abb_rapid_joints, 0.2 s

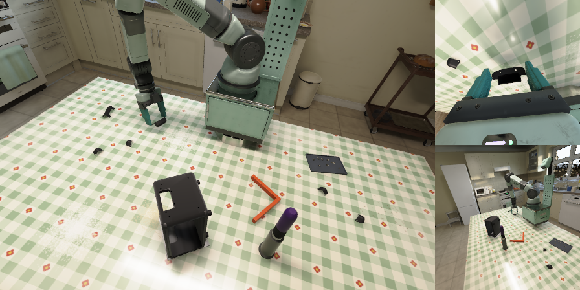R joints 58 53 -23 124 -120 -35 -23, 109 -341 57, 13 26 -96, -94 34 -4, 73. Camera 764 76 651, -70 -14 -70, -28 95 9
MoveAbsJ [57.9,52.9,-23.2,123.7,-120.2,-35.0,-22.9], vmax, fine, tool0;
g_MoveTo 73.2;

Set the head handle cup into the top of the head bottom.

MoveAbsJ [59.9,46.8,-18.9,128.5,-107.7,-30.2,-24.3], vmax, fine, tool0;
g_MoveTo 70.6;
